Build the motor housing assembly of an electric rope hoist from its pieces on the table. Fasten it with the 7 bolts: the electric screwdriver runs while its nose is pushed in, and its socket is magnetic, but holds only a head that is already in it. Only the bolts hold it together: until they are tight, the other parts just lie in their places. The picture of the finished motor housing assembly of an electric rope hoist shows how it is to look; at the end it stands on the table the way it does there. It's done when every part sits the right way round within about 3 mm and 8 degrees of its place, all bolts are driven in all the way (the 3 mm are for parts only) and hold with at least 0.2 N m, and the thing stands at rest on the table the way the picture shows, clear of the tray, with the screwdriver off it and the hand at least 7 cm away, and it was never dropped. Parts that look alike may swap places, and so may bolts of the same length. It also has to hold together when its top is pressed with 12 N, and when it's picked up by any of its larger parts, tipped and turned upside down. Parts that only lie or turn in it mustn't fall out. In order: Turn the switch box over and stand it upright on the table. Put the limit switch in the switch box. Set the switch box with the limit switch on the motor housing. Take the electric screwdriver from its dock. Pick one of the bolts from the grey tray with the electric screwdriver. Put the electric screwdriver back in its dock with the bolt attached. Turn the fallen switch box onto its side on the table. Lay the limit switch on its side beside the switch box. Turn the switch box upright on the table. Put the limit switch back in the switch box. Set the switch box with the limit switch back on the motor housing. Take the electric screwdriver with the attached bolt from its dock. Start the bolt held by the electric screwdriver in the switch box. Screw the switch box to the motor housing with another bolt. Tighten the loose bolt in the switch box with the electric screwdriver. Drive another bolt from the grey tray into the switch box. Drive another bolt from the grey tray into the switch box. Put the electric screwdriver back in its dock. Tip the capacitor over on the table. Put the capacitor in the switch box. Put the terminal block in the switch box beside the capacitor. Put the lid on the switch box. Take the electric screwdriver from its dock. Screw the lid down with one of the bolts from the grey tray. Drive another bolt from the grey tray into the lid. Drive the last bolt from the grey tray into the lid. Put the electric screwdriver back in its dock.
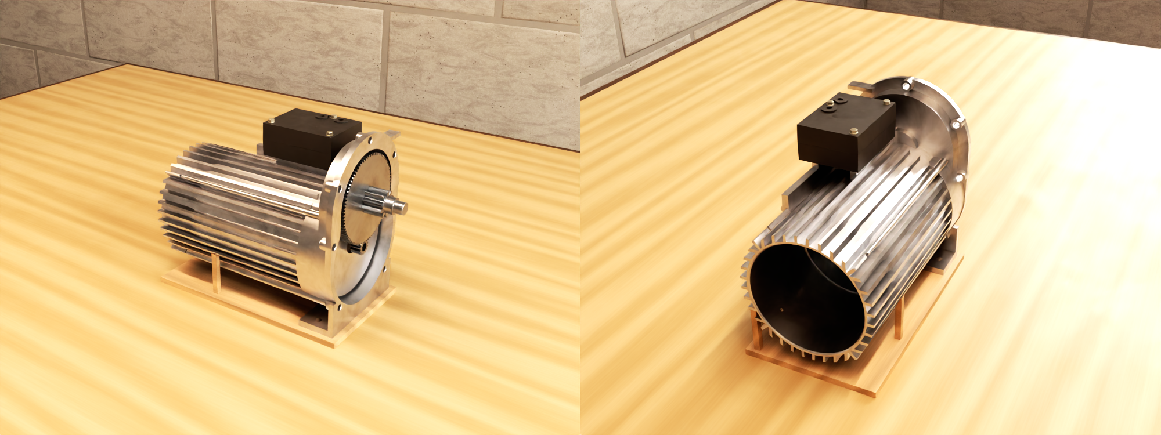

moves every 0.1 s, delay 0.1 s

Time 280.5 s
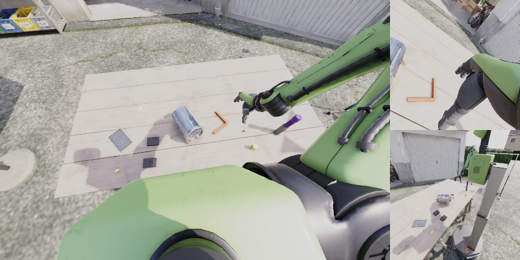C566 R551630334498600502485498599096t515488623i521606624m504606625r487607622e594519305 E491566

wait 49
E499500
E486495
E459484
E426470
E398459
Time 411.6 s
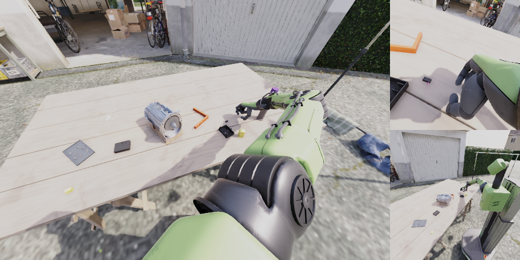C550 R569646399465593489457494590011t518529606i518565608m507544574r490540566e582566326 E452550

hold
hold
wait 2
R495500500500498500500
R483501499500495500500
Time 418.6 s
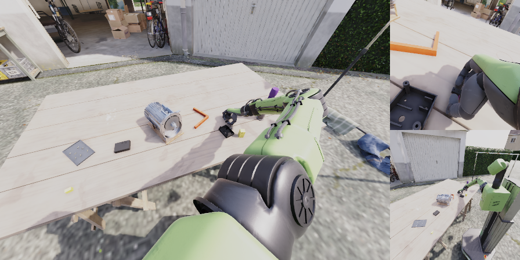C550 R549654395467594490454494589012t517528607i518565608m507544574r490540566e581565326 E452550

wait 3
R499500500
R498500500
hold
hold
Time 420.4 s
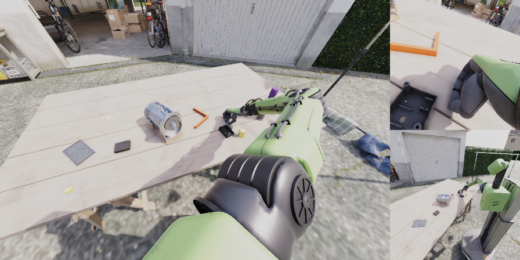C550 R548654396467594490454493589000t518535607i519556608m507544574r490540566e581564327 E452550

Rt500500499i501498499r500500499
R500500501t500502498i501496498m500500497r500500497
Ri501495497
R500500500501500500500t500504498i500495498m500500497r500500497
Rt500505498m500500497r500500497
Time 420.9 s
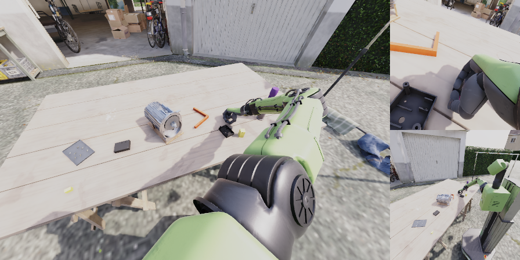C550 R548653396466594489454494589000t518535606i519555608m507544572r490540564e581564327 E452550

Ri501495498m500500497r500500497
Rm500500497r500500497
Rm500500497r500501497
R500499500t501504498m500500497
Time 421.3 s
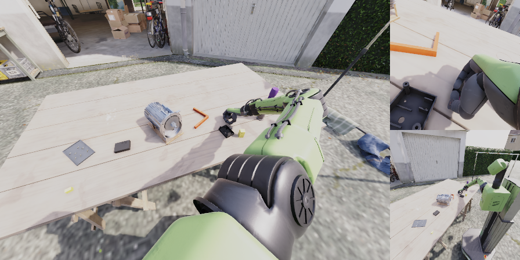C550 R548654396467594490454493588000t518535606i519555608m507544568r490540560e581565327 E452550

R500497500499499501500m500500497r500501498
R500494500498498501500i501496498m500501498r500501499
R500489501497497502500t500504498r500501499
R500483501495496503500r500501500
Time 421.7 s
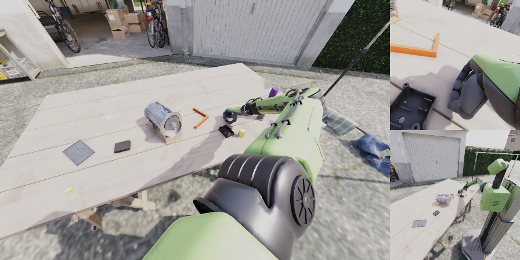C550 R548652396466593488453494588000t518535607i519555608m507544564r490542557e581564327 E452550

R501477501494495504500t500503498i500497498m500500501
R501476501494494505500r500500501
R500485500
Rm500500501
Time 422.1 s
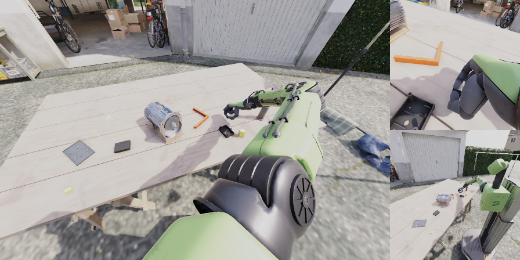C550 R549643396462590478447498584000t518534606i519555608m507545565r490543557e579561330 E452550

hold
R500500500t501504498
hold
Ri501496498
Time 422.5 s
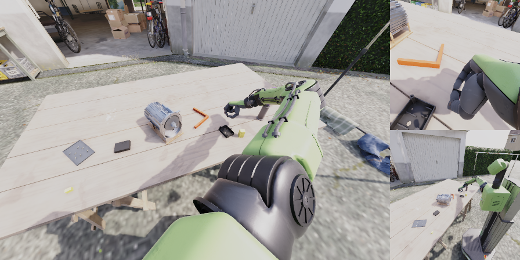C550 R549642396461589477446498584000t518534606i519555608m507545566r490542558e578560330 E452550

Rm500500499
hold
hold
hold
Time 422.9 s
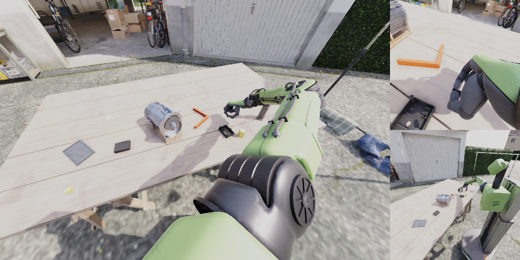C550 R549642396461589478446498584000t518534606i519555608m507545565r490542558e578560330 E452550

R500495499
R500488499e500488500
R500480499e500481500
R500475499t500504499m500500501e500475500
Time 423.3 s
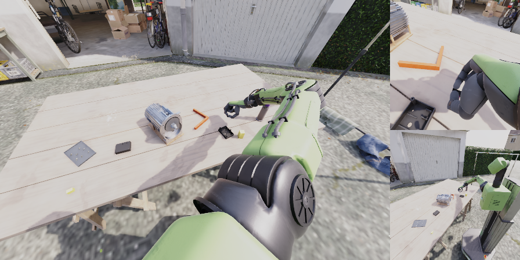C550 R549642396461589477446498584000t518534606i519555608m507545565r490542558e578561330 E452550

R500473499e500473500
R500474499e500472500
R500477499t500503498i500497498e501475499
R500484499e501481499
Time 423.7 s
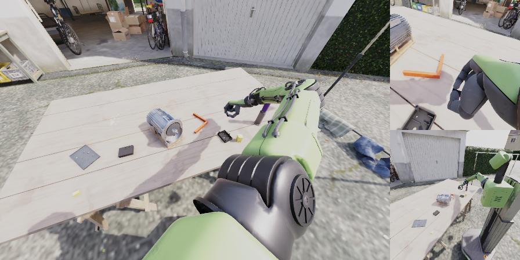C550 R549641396461589477445498584000t518534607i519555608m507545566r490542558e578561330 E452550

R499493499
Rr500500501
hold
Rt501504498
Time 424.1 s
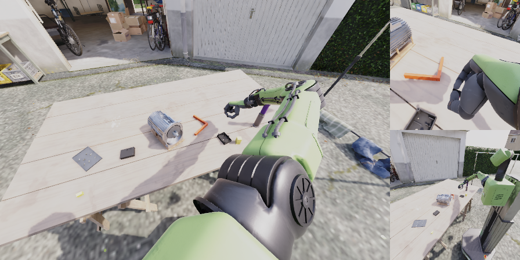C550 R549642396461589477446498584000t518534607i519555608m507545566r490542558e578560330 E452550

hold
R500499499r500500499
R500498499t500504498
R500492500m500500499e500492500
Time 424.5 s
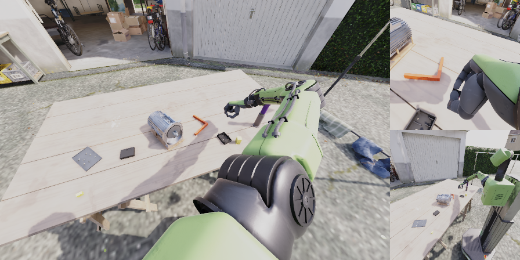C550 R549642396461589477446498584000t518534606i519555608m507545566r490542558e578560330 E452550

R500484500e500484500
R500476499i501496498e500477500
R499473499e500473500
R499473499e500472500
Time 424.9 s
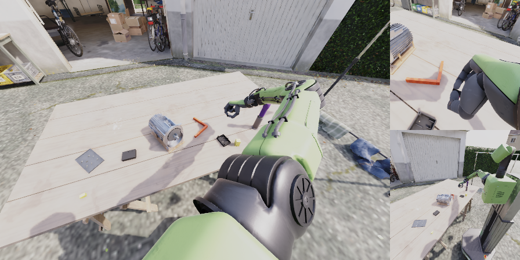C550 R549641396461589477446498584000t518534606i519555608m507545565r490542558e578561330 E452550

R500475499e501473499
R500481498e501478499
R500489498
Ri500497498
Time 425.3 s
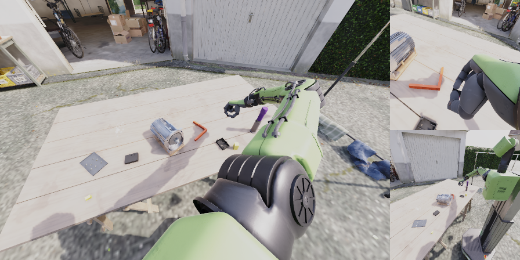C550 R549642396461589477446498584000t518534606i519555608m507545565r490542558e578561330 E452550

hold
hold
hold
Ri501496498
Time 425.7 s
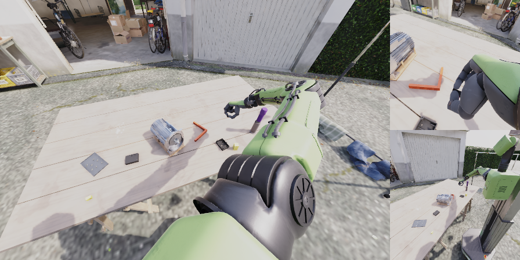C550 R549642396461589477446498584000t518534606i519555608m507545565r490542558e578560330 E452550

hold
R501502498
R503512494501500498500
R506522489502499495500
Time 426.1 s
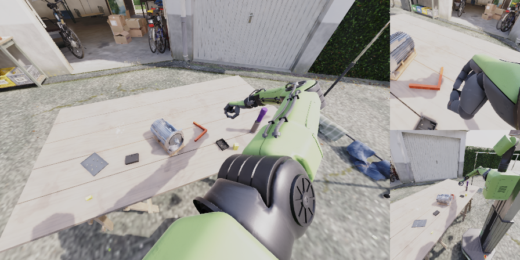C550 R549643395462590478446498584000t518534606i519555608m507545565r490542558e579560330 E452550

R509531483503499492500
R510536479503499491500
R511536477503499491500
R512534476503499490500
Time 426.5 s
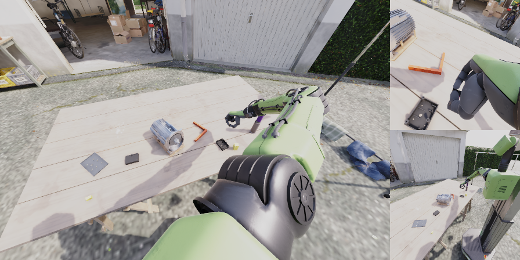C550 R553658388472594481445500583000t518534606i519555608m507545565r490542558e581563327 E452550

R513533474503498489500
R512529474502498490500
R511522479502499492500
R508515485501499494500i500497498
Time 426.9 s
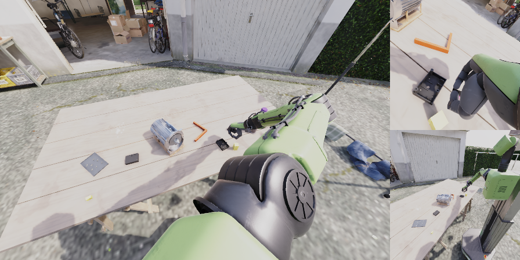C550 R559672377487598485443505582000t518534606i519555608m507545565r490542558e585566323 E452550

R504507492500499496500
Rm500500501
hold
Ri501496498
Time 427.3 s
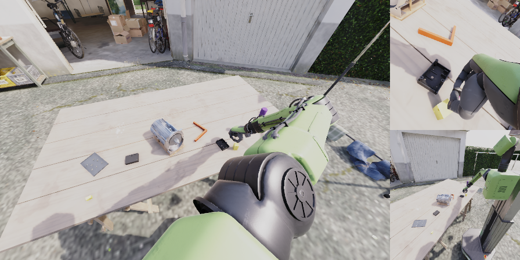C550 R561675374492599485443507582000t518534606i519555608m507544565r490542558e586567321 E452550

Rm500500499
hold
hold
hold
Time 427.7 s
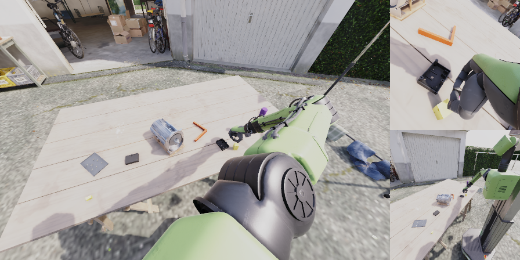C550 R561674374492599485443508582000t518534606i519555608m507544564r490542558e586567321 E452550

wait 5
Rm500500501
hold
hold
hold
R494500498
R485502495499500499500
R482504493500501497500
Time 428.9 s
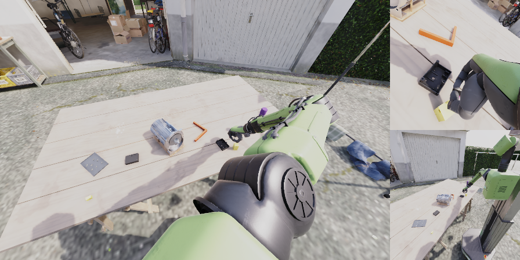C550 R559675373492599485443508582000t518534606i519555608m507544565r490542558e586567322 E452550

R483505493502503495500
R486507493506504495500
R489509494509504496500
R493511495509503499500
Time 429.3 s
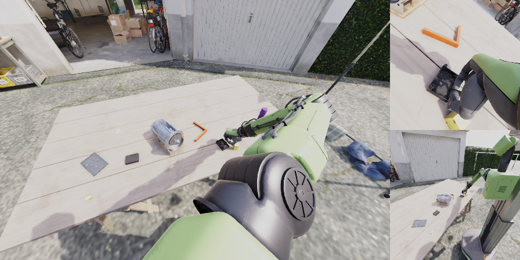C550 R553678370498600491447507585000t518534606i519555608m507544565r490542558e586566322 E452550

R495513497508501502500
R496510499506500503500
hold
Ri500497498
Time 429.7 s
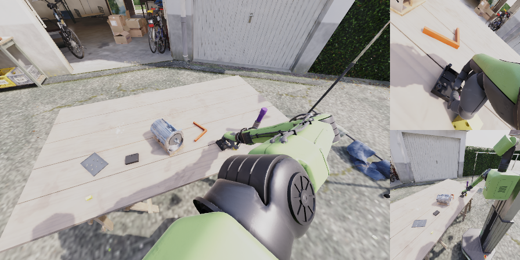C550 R550682370496600501449497586000t518534606i519555608m507544565r490542558e590576313 E452550

R500500500
hold
hold
Ri501496498
Rm500500499
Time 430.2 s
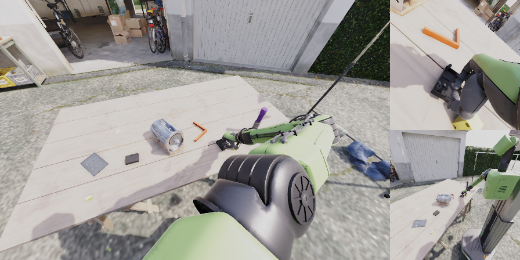C550 R551682370496600501449497586000t518534606i519555608m507544565r490542558e590577313 E452550

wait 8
Rm500500501
hold
hold
hold
hold
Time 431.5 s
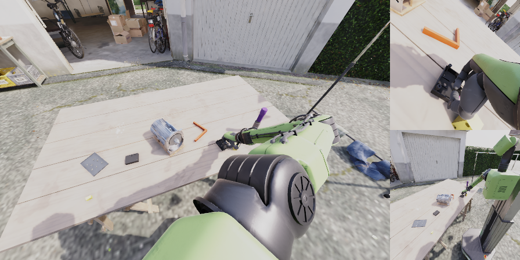C550 R551682370496600501449497586000t518534606i519555608m507544565r490542558e590577313 E452550

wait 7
R500501500
R501504499501500500500
R502507499502501501500
R501507499502501501500
R499506499502500501500
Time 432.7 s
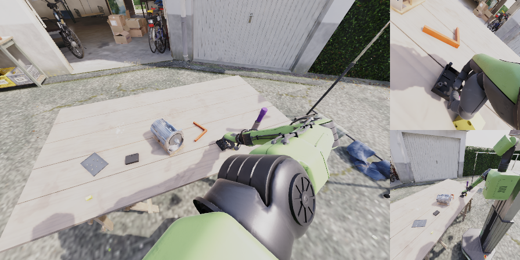C550 R551684370495600503449495586000t518534606i519555608m507544565r490542558e590580310 E452550

R499505500
R500503500501500500500
Rt501504499
hold
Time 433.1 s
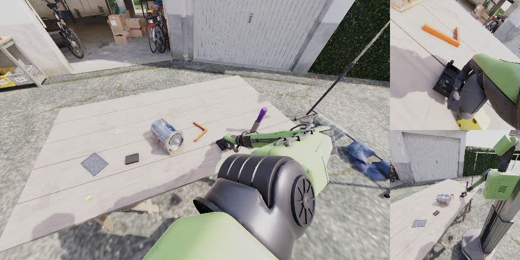C550 R551686370494600506450492586000t518534606i519555608m507544565r490542558e591584307 E452550

hold
Rt500503498i500497498
hold
hold
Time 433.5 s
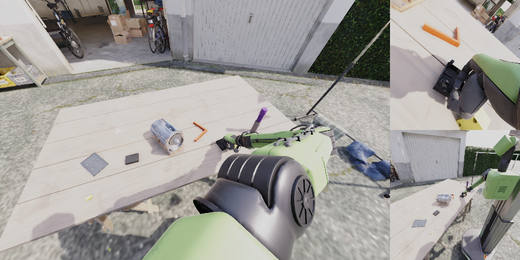C550 R551686370494600506450492586000t519534607i519555608m507544565r490542558e591584307 E452550

R499500500t500504498
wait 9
Rm500500499
R500500499
R501500499
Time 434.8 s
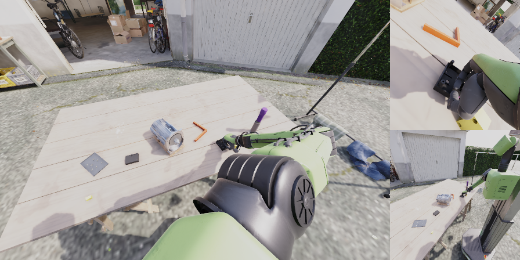C550 R551686370494600506450492586000t518534607i519555608m507544565r490542558e591584307 E452550

R501499499
R501499499499500500500
hold
R500500499
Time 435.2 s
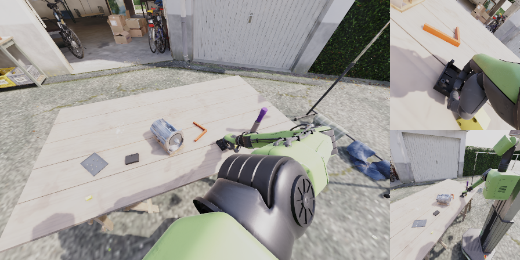C550 R551686369494600505450493586000t518534607i519555608m507544564r490542558e591583308 E452550

hold
hold
Rt500505498
hold
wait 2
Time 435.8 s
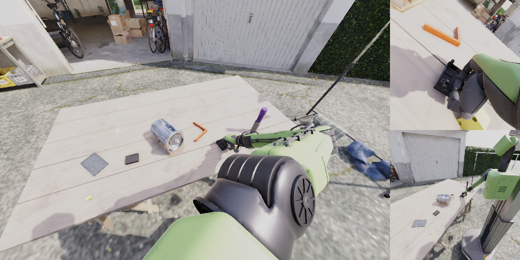C550 R551686369494600505450493586000t518534607i519555608m507544564r490542558e591583308 E452550

hold
hold
Rr500500499
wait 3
R500500499
hold
R501500499
hold
Ri501496498
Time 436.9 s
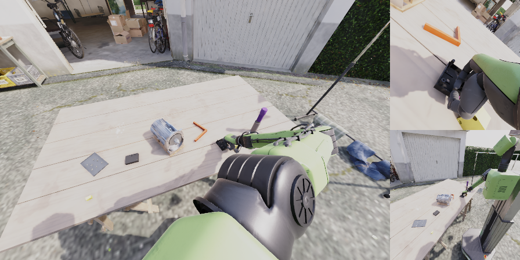C550 R552686369494600504450493586000t518535607i519555608m507544564r490542557e591583308 E452550

hold
hold
hold
hold
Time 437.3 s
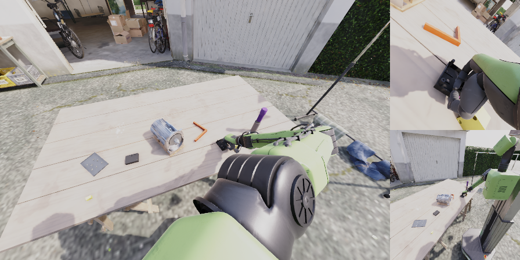C550 R552686369494600504450493586000t518535607i519555608m507544564r490542557e591583308 E452550

hold
Rt500503499i500498499
Rt500501500i500499500
Rt500499500i500501500
Rt500498500
Ri500501500
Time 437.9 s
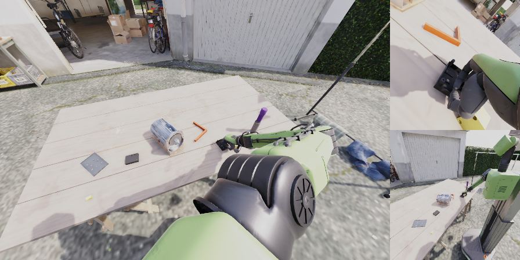C550 R552686369494600504450493586000t518535607i519555608m507544564r490542557e591583308 E452550

Rt500501500i500503500m500499504r500499503
Rm500500506r500499505
Rm499500506r500498506
Ri499500500m499500505r500499505
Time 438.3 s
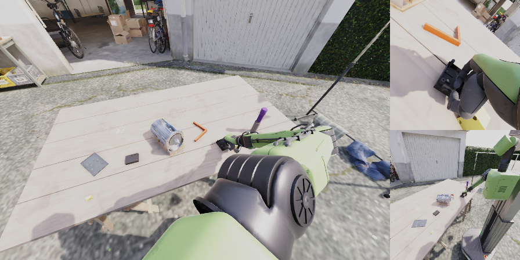C550 R552686369494600504450493586002t518534607i519558608m507544568r490541560e591583308 E452550

Rm500500504r500499504
Rm500500502
Rt499501500m500500501r500500501
Rt499499500i500502500m500500501
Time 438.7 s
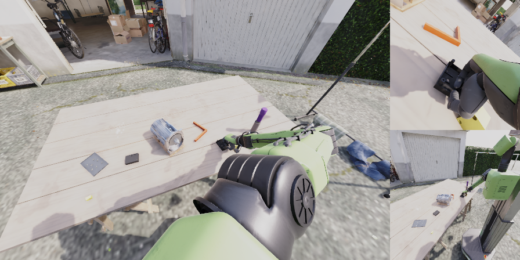C550 R552686369494600504450493586001t518535607i518559608m506544574r490540566e591583308 E452550

hold
R499498499500500499500t500498500
R499497499499500499500
R500493500498499499500t500498500i499501500
R500488502496499499500
